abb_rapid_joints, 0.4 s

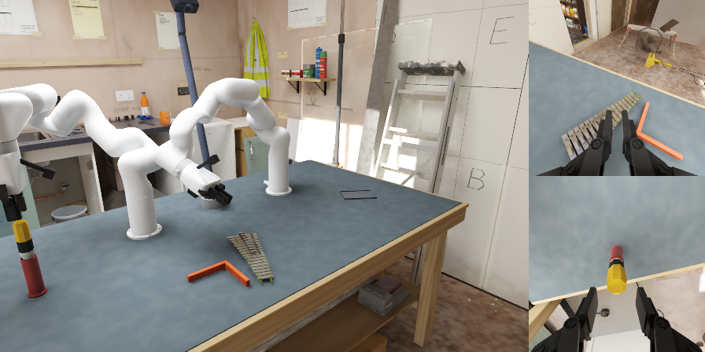R joints 25 -54 -65 121 -47 89 79, 230 -700 260, 0 0 -100, 97 -26 0, 52. L joints 98 37 -26 92 -50 75 127, 381 -170 196, 83 36 -44, 43 -90 9, 12. Camera 1304 -710 613, -75 58 -31, 61 79 -2
T_ROB_R: MoveAbsJ [24.7,-54.0,-64.8,121.5,-47.0,89.0,79.4], vmax, fine, tool0;
T_ROB_R: g_MoveTo 51.7;
T_ROB_L: MoveAbsJ [97.9,37.4,-26.5,91.5,-49.7,74.5,126.8], vmax, fine, tool0;
T_ROB_L: g_MoveTo 12.0;

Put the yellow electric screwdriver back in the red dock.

Stop;
